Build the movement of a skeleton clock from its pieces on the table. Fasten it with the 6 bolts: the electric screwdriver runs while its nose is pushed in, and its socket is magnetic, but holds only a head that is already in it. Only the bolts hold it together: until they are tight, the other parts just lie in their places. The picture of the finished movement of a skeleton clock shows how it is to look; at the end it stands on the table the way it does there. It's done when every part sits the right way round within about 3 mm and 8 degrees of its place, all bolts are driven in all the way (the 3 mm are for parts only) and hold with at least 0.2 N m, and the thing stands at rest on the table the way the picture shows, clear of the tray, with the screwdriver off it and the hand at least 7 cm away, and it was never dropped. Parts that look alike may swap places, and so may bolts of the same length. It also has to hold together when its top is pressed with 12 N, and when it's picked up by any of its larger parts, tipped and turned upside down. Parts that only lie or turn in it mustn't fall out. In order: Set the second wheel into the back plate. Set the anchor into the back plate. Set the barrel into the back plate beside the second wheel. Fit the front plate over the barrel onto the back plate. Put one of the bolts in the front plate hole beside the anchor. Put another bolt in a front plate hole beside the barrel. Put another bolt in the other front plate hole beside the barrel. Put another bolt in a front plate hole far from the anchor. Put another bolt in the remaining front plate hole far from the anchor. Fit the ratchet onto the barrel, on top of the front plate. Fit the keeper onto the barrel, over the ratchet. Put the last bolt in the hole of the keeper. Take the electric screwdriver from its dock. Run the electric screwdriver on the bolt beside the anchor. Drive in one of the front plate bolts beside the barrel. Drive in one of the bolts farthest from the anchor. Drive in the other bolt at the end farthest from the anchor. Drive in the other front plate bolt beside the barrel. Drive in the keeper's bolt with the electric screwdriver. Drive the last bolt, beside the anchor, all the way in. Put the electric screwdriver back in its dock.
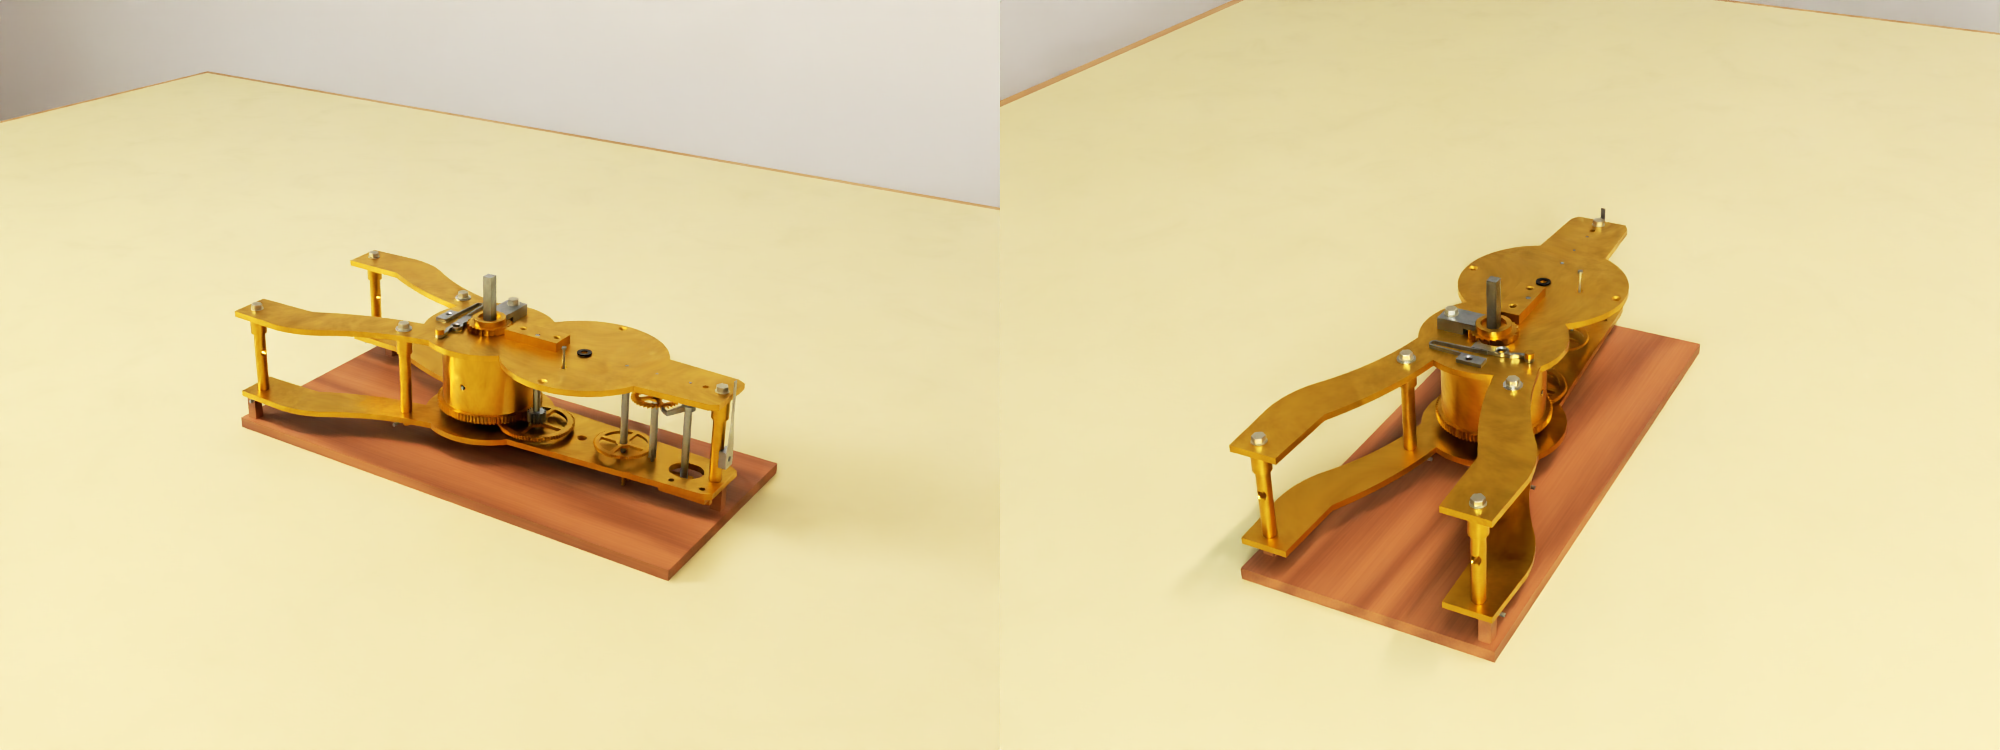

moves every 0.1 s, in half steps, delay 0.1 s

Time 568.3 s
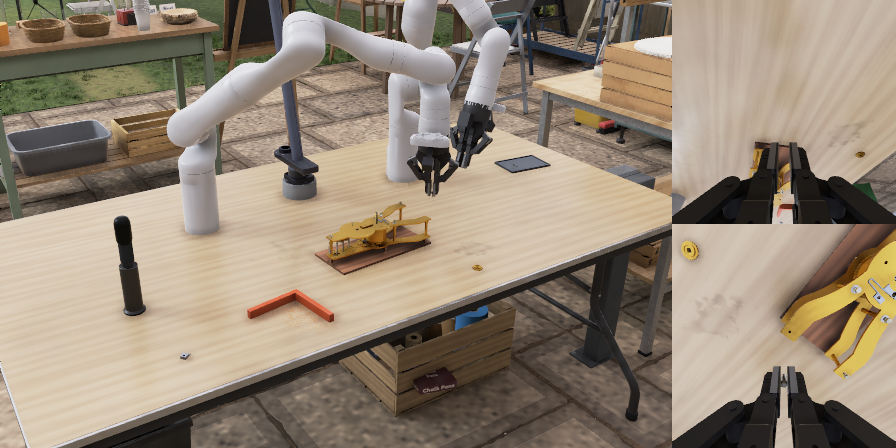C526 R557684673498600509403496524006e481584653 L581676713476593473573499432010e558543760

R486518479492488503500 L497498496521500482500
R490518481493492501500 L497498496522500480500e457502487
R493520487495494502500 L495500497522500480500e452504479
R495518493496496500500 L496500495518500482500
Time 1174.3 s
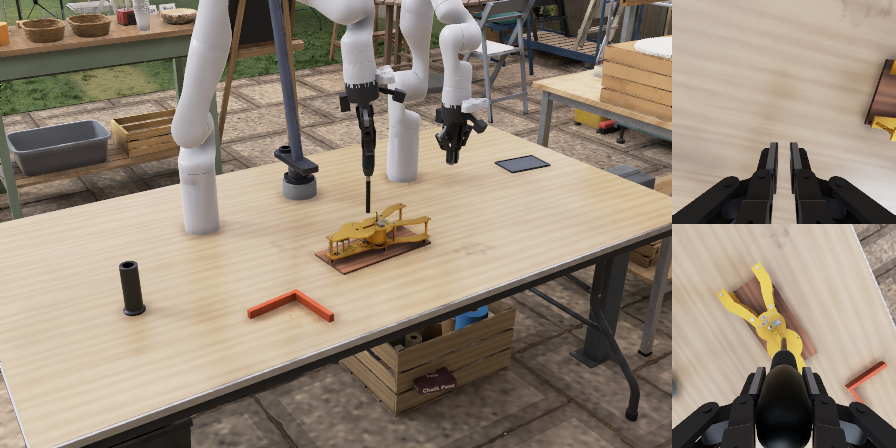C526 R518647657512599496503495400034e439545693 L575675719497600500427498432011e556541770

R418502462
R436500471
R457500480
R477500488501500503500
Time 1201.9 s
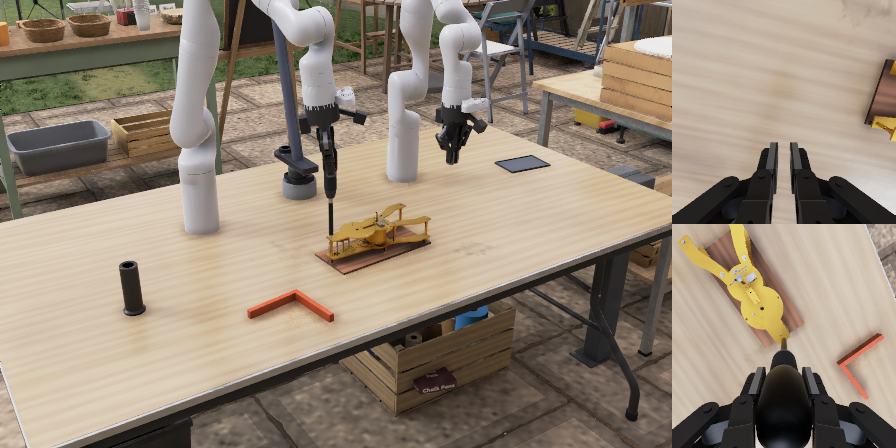C526 R498656647511599495504495400034e429543691 L575675719497600500427498432011e556541770

hold
hold
hold
hold
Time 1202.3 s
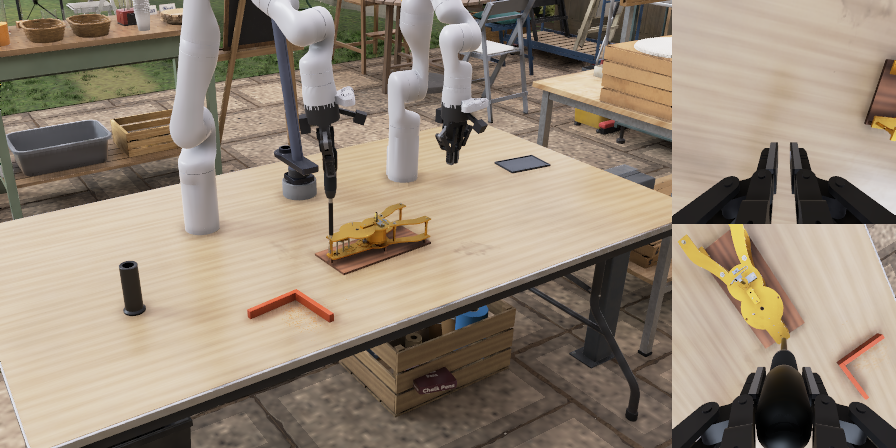C526 R498656647511599495504495400034e429543691 L575675719497600500427498432011e556541770

hold
hold
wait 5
R499498502
hold
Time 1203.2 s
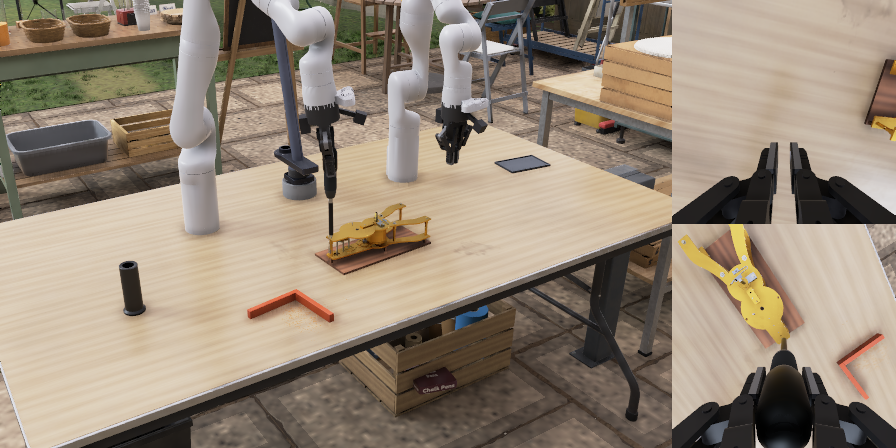C526 R498656647511599495504495400034e429543691 L575675719497600500427498432011e556541770

R499498502
R499498502
hold
hold
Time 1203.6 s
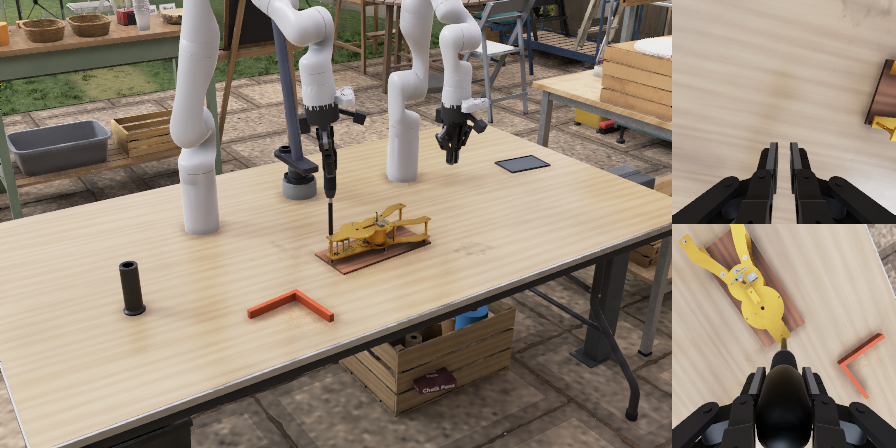C526 R497656647511599495504495400034e429543691 L575675719497600500427498432011e556541770

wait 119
R502498501
hold
hold
hold
hold
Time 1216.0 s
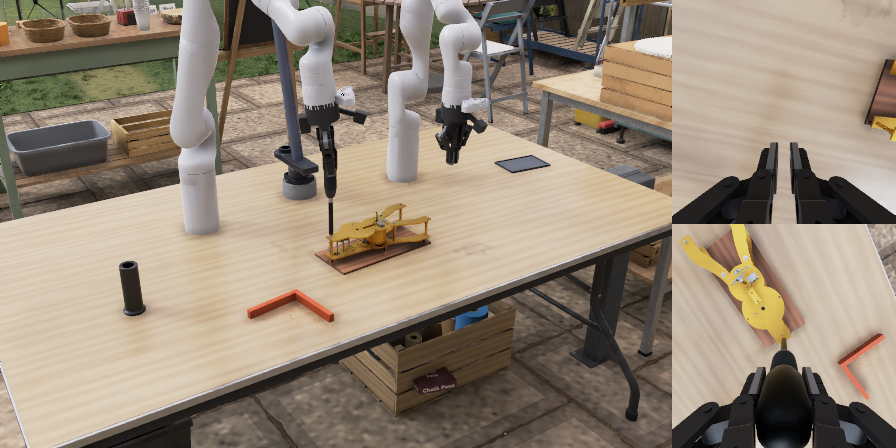C526 R498656647511599495504495400034e429543691 L575675719497600500427498432011e556541770

hold
hold
hold
hold
hold
hold
hold
hold
hold
hold
hold
hold
hold
hold
hold
hold
hold
hold
hold
hold
R502500501
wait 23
R500500500
hold
R500502500
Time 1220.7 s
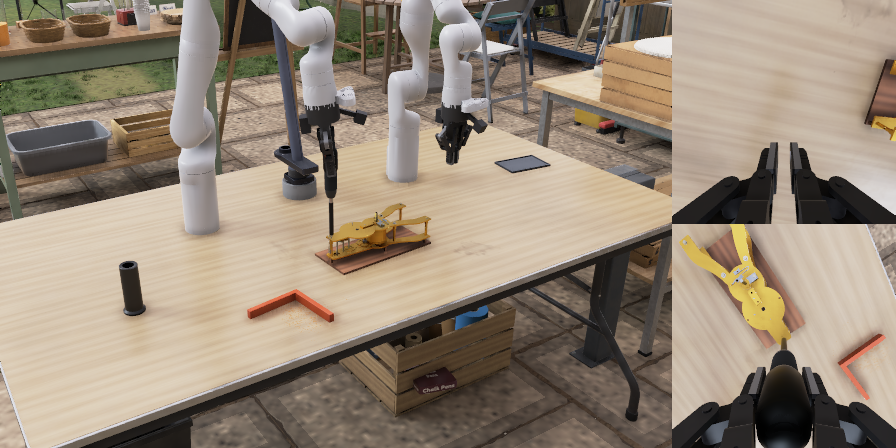C526 R498656647511599495504495400034e429543691 L575675719497600500427498432011e556541770

R500504500
R500504500
R500506500
hold
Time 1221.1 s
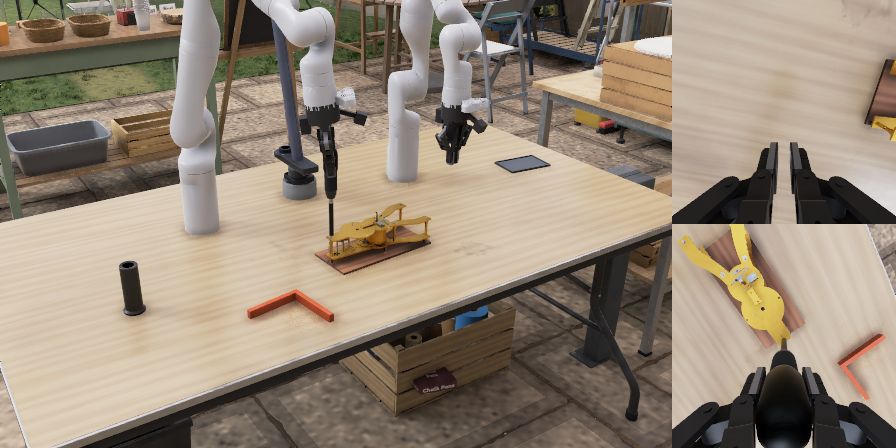C526 R498656647511599495504495400034e430543691 L575675719497600500427498432011e556541770

hold
hold
hold
hold
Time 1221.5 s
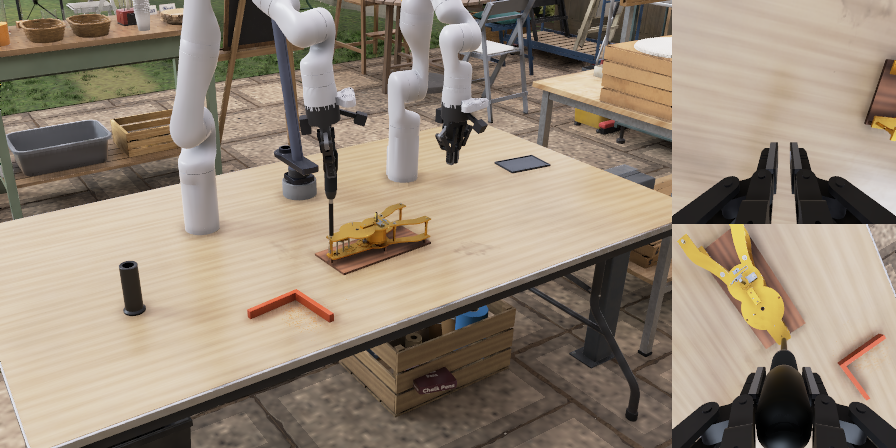C526 R498656647511599495504495400034e430543691 L575675719497600500427498432011e556541770

hold
hold
hold
hold
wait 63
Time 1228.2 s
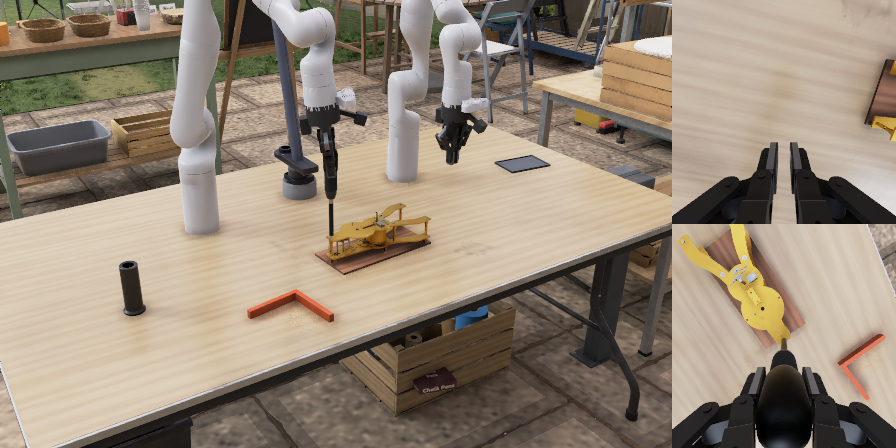C526 R498656647511599495504495400034e430543691 L575675719497600500427498432011e556541770

hold
hold
hold
hold
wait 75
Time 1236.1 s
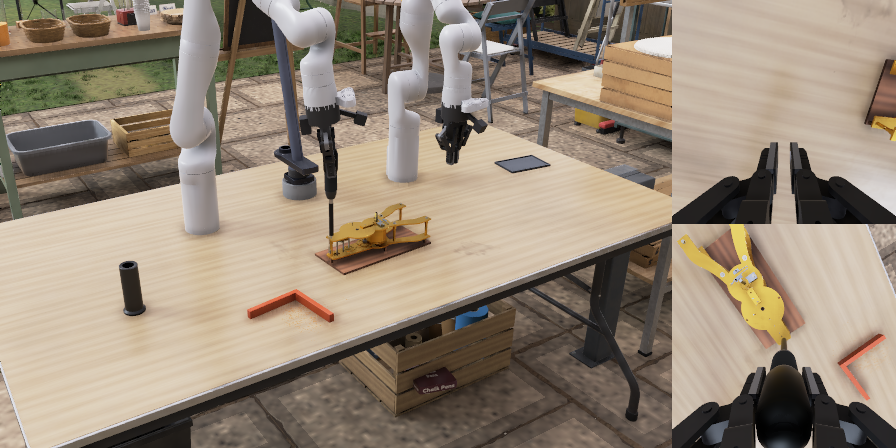C526 R498656647511599495504495400034e430543691 L575675719497600500427498432011e556541770

hold
hold
hold
hold
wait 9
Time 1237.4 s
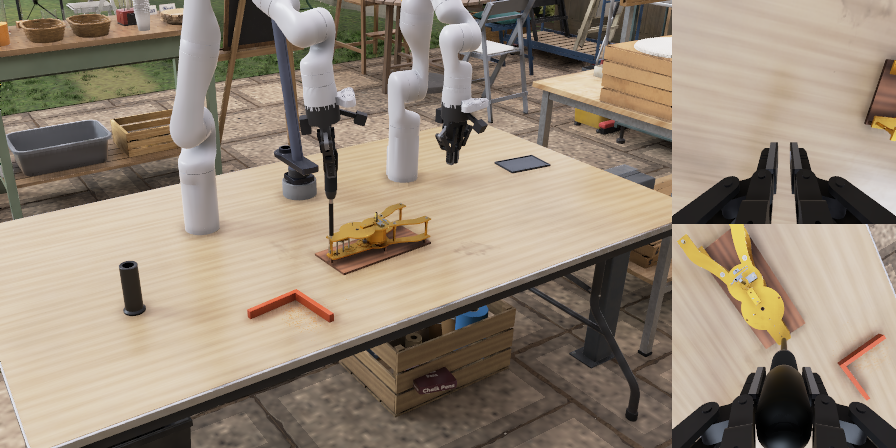C526 R498656647511599495504495400034e430543691 L575675719497600500427498432011e556541770

hold
hold
hold
hold
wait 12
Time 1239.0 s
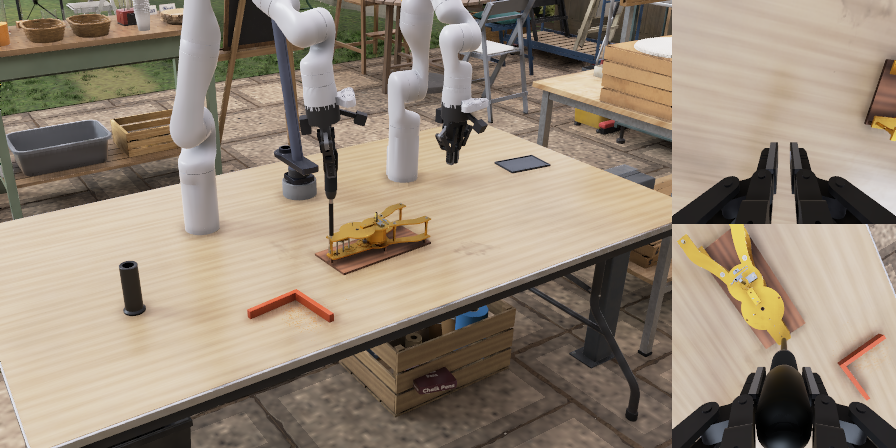C526 R498656647511599495504495400034e430543691 L575675719497600500427498432011e556541770

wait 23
R499508502
R499510502
R499510502
R499510502
R499510502
